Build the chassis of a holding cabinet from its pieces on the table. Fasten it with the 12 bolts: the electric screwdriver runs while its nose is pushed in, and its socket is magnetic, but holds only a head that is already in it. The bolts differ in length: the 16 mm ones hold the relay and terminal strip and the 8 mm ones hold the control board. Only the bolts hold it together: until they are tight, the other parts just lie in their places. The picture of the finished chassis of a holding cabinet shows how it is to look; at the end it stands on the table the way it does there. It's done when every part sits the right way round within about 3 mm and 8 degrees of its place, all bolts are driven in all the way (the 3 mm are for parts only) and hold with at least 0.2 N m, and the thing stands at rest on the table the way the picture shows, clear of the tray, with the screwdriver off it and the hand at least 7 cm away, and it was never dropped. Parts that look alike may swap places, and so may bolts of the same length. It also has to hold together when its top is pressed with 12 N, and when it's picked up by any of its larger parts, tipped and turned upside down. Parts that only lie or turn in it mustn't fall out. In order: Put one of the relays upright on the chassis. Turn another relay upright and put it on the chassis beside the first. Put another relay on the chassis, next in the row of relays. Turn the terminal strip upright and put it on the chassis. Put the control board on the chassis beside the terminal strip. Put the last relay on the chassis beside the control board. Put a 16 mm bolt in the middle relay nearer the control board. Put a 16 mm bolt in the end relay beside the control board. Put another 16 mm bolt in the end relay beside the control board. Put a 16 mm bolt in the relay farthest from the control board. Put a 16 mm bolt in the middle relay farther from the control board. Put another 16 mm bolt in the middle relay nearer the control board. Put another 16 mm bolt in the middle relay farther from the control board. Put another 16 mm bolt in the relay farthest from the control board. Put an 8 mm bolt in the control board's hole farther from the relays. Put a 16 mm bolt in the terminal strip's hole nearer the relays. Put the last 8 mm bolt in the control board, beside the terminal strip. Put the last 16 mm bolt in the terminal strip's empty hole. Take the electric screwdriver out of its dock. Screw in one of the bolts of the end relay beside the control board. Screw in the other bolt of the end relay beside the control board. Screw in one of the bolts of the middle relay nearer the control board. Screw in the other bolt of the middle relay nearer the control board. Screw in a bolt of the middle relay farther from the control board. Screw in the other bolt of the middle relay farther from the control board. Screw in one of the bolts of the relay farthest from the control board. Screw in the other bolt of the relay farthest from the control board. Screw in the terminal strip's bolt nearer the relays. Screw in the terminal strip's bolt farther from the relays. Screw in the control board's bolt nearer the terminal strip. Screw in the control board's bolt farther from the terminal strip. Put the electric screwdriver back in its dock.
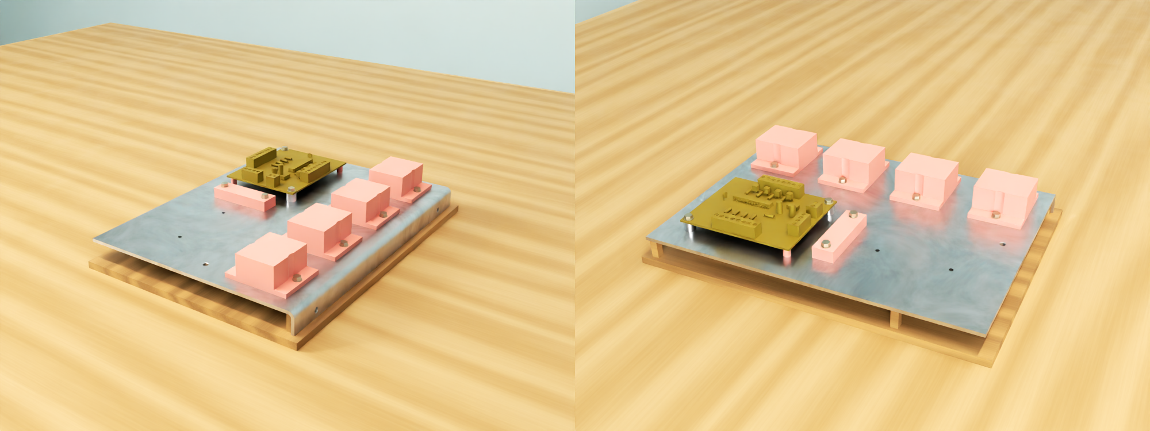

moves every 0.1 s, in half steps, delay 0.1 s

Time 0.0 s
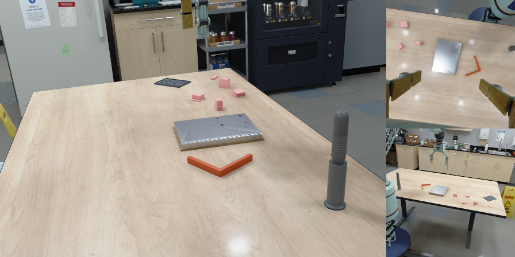C522 R498552558498600501522501402176e583393524

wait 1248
B500500505
B500500515
B500500527
B500500538
B500500547
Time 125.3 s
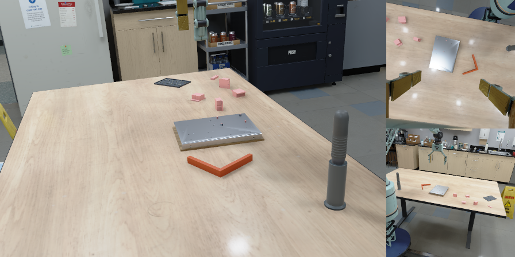C522 R495552549498600501527501404176e582393521

B500500556
B500500565
B500500572
B500500577
B500500581
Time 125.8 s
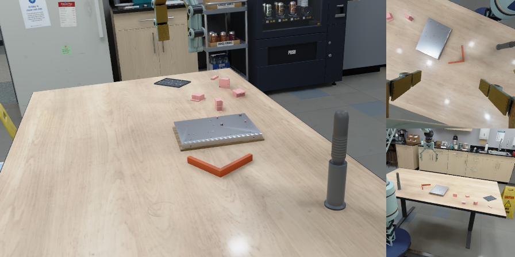C522 R487552504498600501550502413176e578393497

B500500584
B500500585
B500500585
B500500583
B500500579
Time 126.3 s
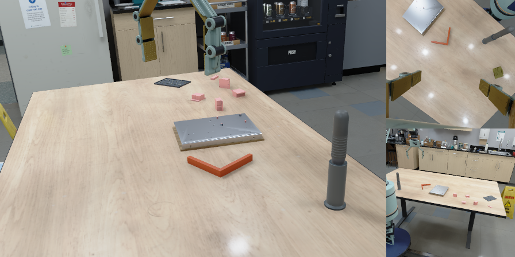C522 R491552455498600501571502430176e580393475

B500500574
B500500567
B500500559
B500500551
B500500541
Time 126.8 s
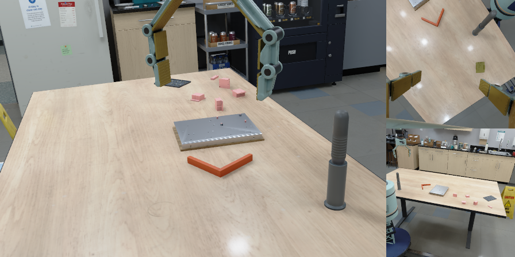C522 R506552413498600501586502449176e588393453

B500500531
B500500519
B500500509
hold
hold
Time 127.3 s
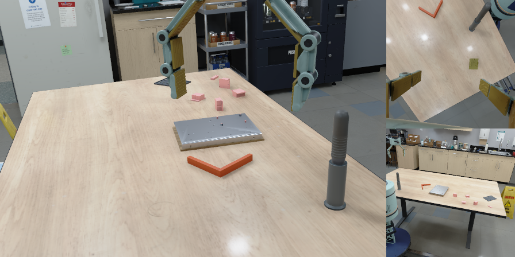C522 R513552400498600500590502456176e592393445

hold
hold
hold
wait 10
R500502500
R500512500e500512500
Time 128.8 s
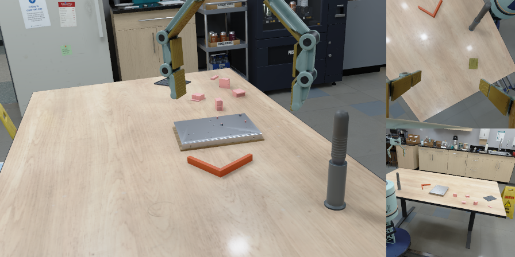C522 R513552400498600499590501456176e592393446

R500524500e500526500
R500538500e500540500
R500548500e502550501
R500560500e502560501
R500566500e502568501
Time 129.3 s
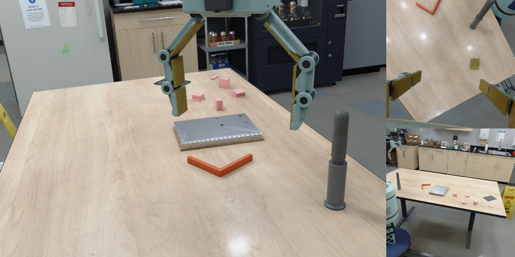C522 R513561400498600499590501456176e592400446

R500570500e505576503
R500572500e508584505
R500572500e514588509
R500566500e520590510
R500558500e523590512
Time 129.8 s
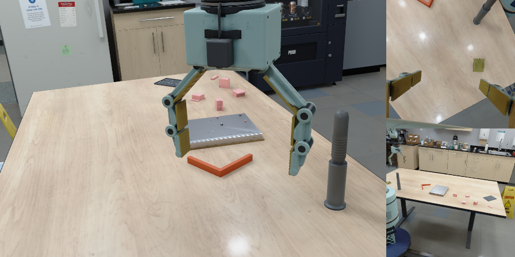C522 R513581400498600499590501456176e589417444

R500550500e526584514
R500538500e528576515
R500524500e528562515
R500510500e525544513
Re520530510
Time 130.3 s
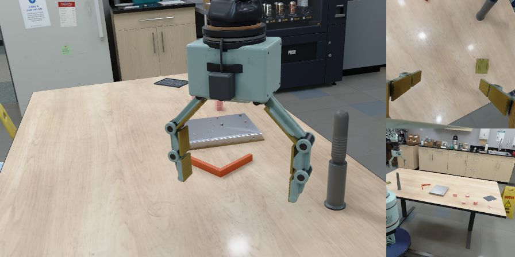C522 R513589400498600499590501456176e590427444

hold
hold
hold
hold
hold
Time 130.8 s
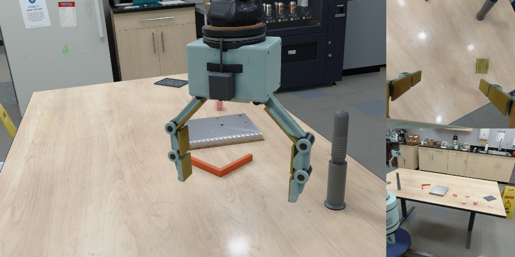C522 R513589400498600499590501456176e592430446

hold
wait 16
R500500504500502500500
R500502512500506500495
R500504526497514501500
R501504539496520502489
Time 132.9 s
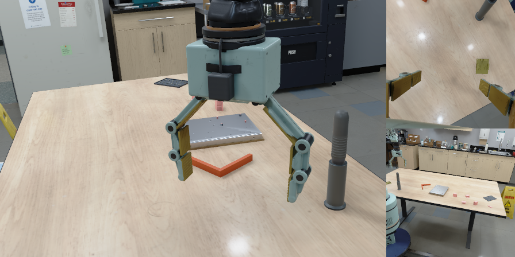C522 R513590402498600499589501454175e592430446

R501504555495526504500
R500506567495532504493
R498508577495538504500
R498510577495538504494
R500508575497538505500
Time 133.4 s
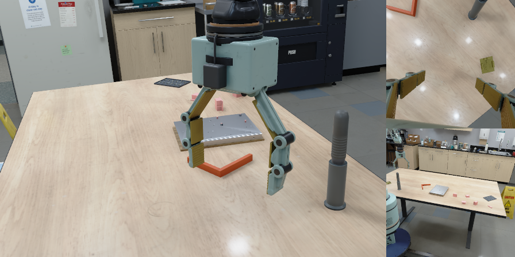C522 R512592418494600495572501431153e594427455

R500508575498538506493
R501508577498538506500
R501508577498538506494
R500508575500538507500
R500510575500540507493
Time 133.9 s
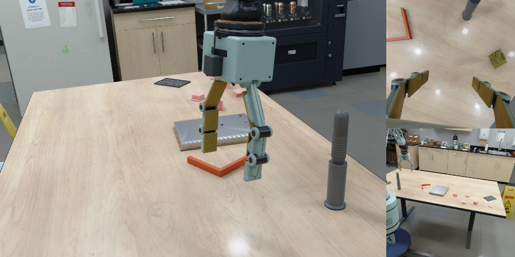C522 R512594437488599493545500411140e598423466

R501510577501538506500
R501510577503538507494
R501508574503538507500
R499508573502540508493
R498510574503538507500
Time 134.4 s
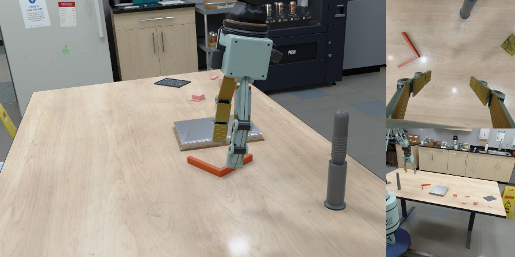C522 R512596458479598498508499400122e600421475

R501510574505538508493
R499510573505538508500
R501508574505540508494
R500510575506540506500
R500510575507540507493
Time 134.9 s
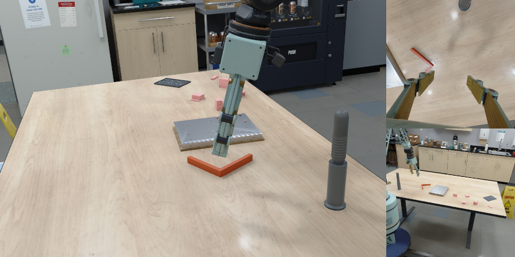C522 R512599476475597505477499403109e601421480

R498510574507538507500
R499508573507538507493
R499506573508538505500
R498508574508540505494
R496510573510540506500
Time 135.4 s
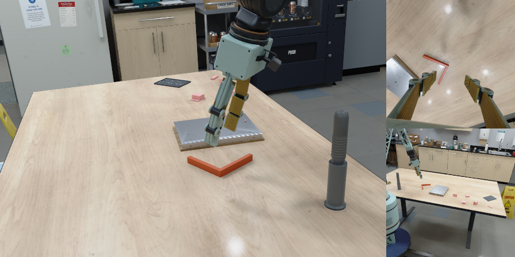C522 R512602496474595517443499418091e598422485

R498508574510540506493
R496506573511538505500
R495506575511538505494
R494510572511540505500
R496510573511540505494
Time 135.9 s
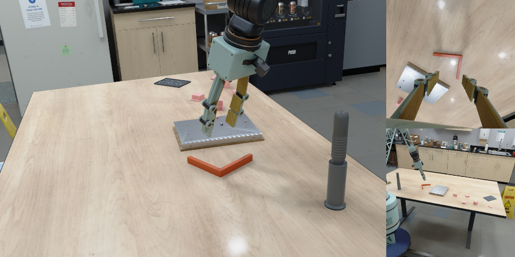C522 R511604513477593529421500439078e593424488

R493508574512540503500
R495510575512538503495
R493510574511538502500
R496508573511540502495
R493508574512540503500
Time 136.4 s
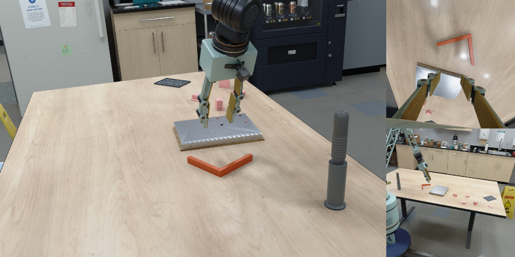C522 R510607535489590542403501474065e582430494

R493508574513538501496
R493510574512538500500
R493510574512538500497
R493510574512538500500
R493510574513538499500
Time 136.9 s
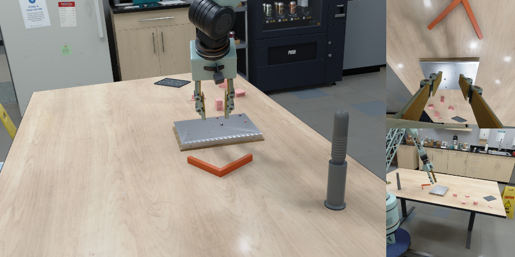C522 R509610554505587549400501508058e571438502

R494510577513538499500
R494510577511538498497
R494510577511538498500
R492510576512538496500
R495510575512538496500
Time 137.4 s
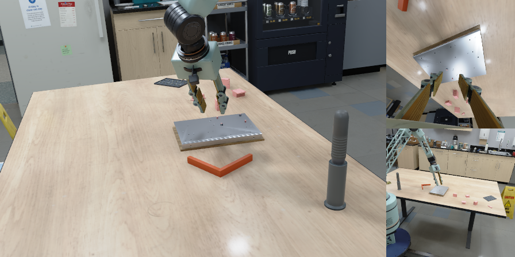C522 R508612571522584550408501539055e562446511

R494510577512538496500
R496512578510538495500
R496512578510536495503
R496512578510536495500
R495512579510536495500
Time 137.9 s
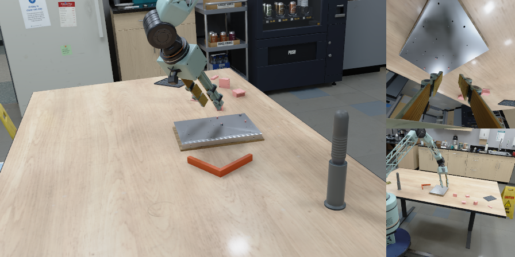C522 R507614591542579544427502568057e551461525

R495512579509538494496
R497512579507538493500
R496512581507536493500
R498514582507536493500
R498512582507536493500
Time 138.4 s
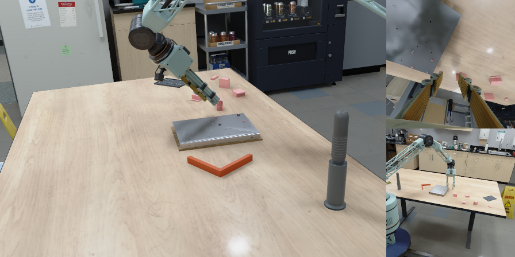C522 R506617611559575529454502589054e542480544

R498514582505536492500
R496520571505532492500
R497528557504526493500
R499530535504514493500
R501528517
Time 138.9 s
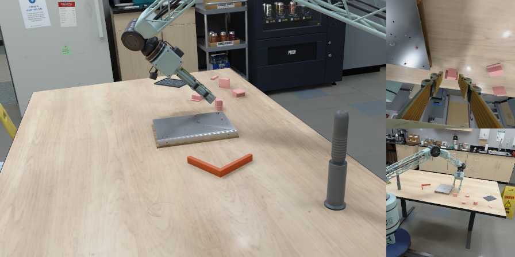C522 R506622630570571511483501599054e537508565

R498520503
R498508499503498499500
hold
hold
hold
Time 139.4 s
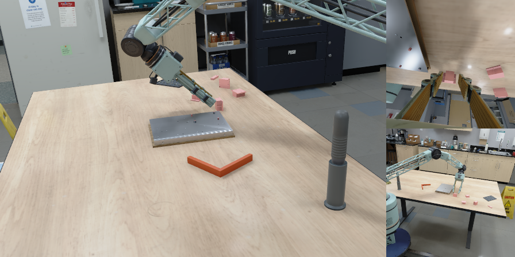C522 R506625630571570512483500599054e536511565

hold
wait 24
R502500501500500500503
R506504499500500500503
R512510500499500502493
R519518500
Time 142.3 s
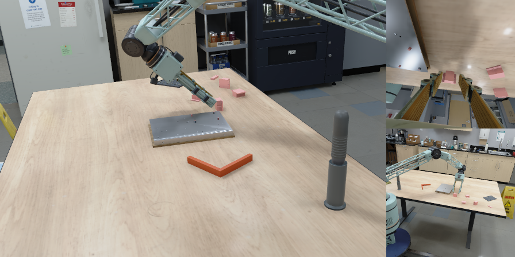C522 R506625630570570512483500599056e536511565

R523522501
R520520498
R513512499
hold
hold
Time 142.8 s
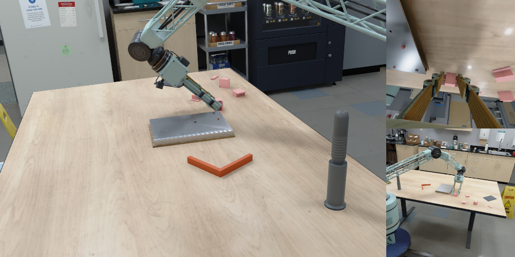C522 R511630630570570512483500599047e537509566

R500500500500500500460
R500500500500500500460
R500500500500500500460
R500500500500500500490
R500500500500500500490
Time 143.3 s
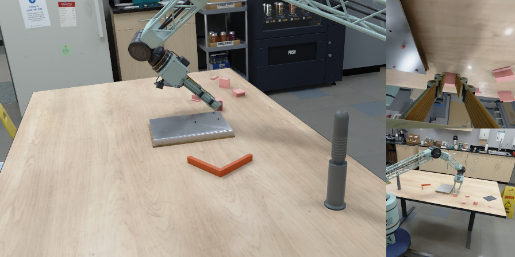C522 R511630630570570512483500599032e538508566

R500500500500500500490
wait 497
R500492500
R500482500
R499464502499506502500
R501452503496512502500
R501454506492522505500
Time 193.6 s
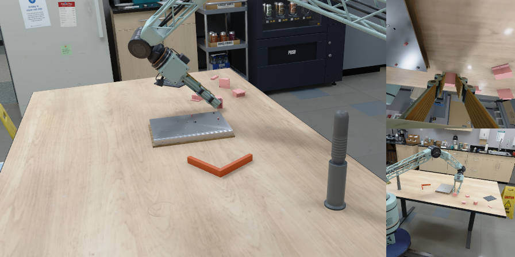C522 R511626630570571511484500599032e538506566

R503470507489530507500
R505484508487536506500
R506488509486538508500
R506488509486538508500
R506490509485538509500
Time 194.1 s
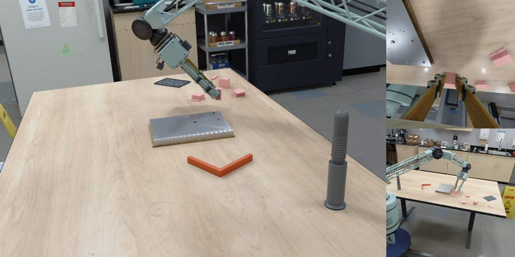C522 R512618632564575486511509599032e545510578

R505492508485538512500
R507490507485538512500
R507490507487538513500
R507490507487540513500
R507490507488540516500
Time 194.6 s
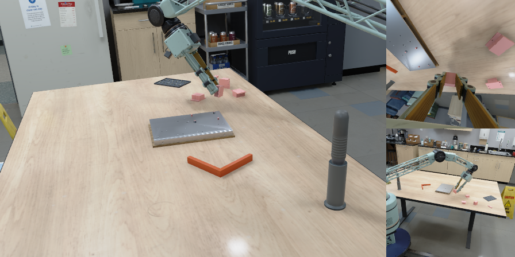C522 R513615633550578462537520591032e553511589

R507490507488538516500
R507490504489538517500
R507490504489538517500
R508490505490538520500
R507490507492538521500
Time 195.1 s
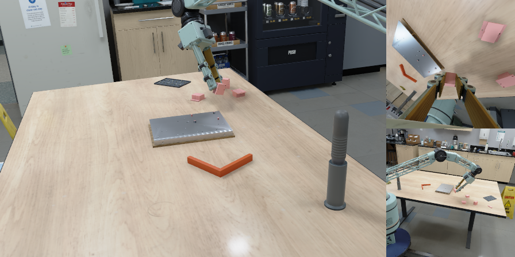C522 R515613634525578443560534573032e566505599

R508488505493536519500
R510490504494536520500
R510490504494536520500
R510490504496538521500
R508490503497538519500
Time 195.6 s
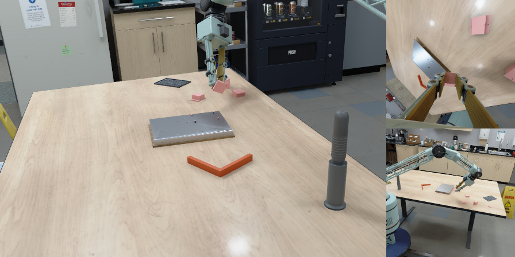C522 R516610635493576435572549549032e582492604

R509490501497536519500
R508490503499534521500
R510492504499534521500
R511492502501532517500
R509494501500526514500
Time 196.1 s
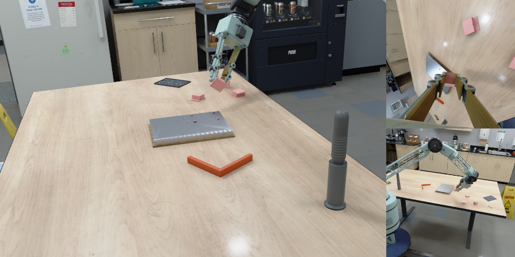C522 R518608635458569441573564523032e601476603

R506494499501518510500
R504496500501512506500
hold
hold
hold
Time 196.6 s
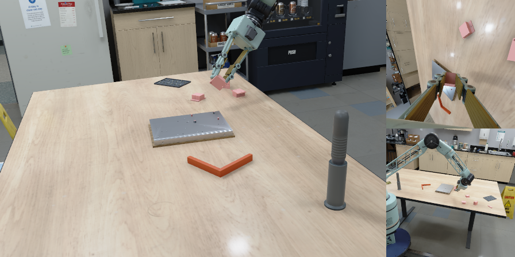C522 R520607635446566448571569514032e605471602

hold
hold
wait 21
R498500499
R496500495502498501500
R492500490506494502500
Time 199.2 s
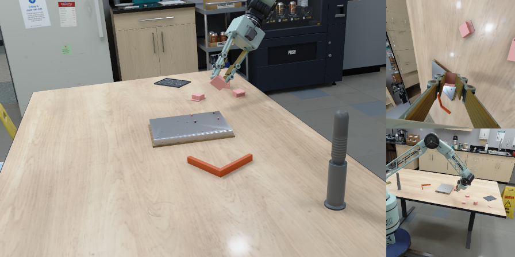C522 R519607635447566447571569514032e605471602

R484498480512488500500
R478496472517482496500
R471496460521478497500
R465496454525474497500
R463496450529474499500
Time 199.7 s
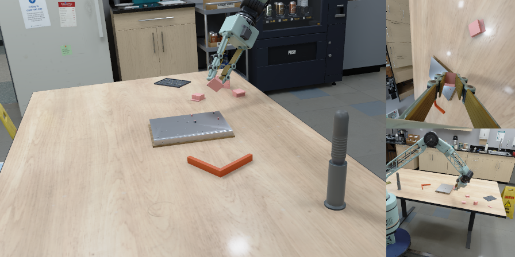C522 R515607630453572448569566530032e600468596

R463494450529474499500
R464494449529474502500
R462496448528472504500
R463496446527474505500
R463498446529474507500
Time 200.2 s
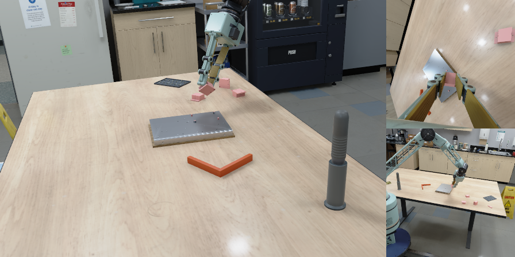C522 R505606617463583458557556560032e592459581

R463498446530476509500
R462500445529476511500
R460502444527476510500
R460506444527476513500
R463506443526476514500
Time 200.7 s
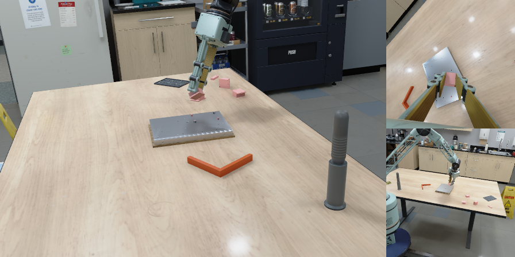C522 R495606603464589471536542583032e587450565

R464506441526478519500
R459506441525478520500
R459508441522480521500
R463510446520480520500
R467510448518482521500
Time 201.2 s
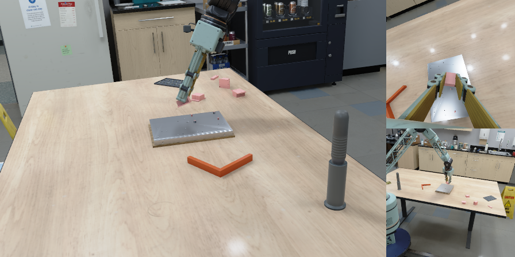C522 R485608588456588484513524596032e584445552

R469508452515484521500
R470510455513484520500
R473510457513486520500
R471512456510486521500
R470512457509486523500
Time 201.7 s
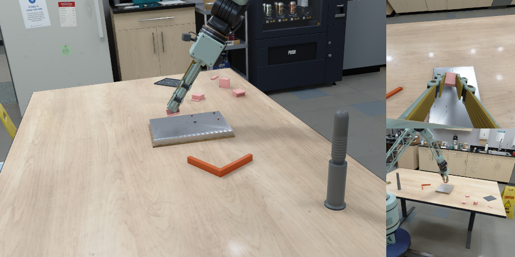C522 R477611575443581489494509599032e579444545

R469516459508486521500
R475532465506490520500
R480544476504492517500
R490542489
R498528496
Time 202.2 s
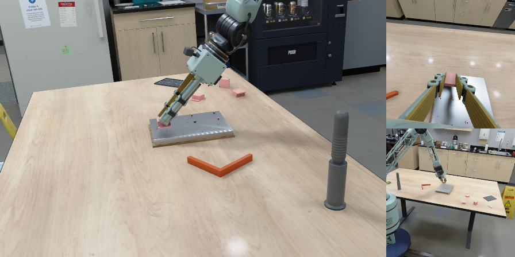C522 R471617566433573489485501599032e573450546

R501514498
hold
R500500500500500500500
hold
hold
hold
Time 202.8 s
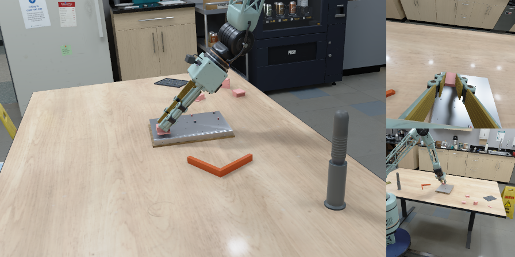C522 R471621565432572488483501599032e570453548

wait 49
R498502499
R497506498501500503500
R496508500
R497508501
R498508499
R498506499
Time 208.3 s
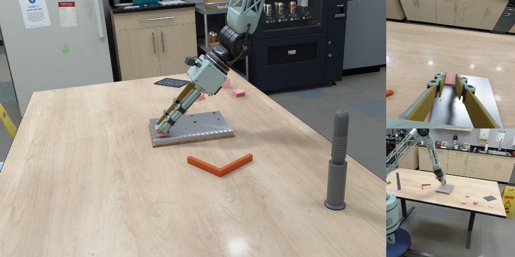C522 R470623565431571488483501599032e569454549

R500504500
hold
R500502500
hold
hold
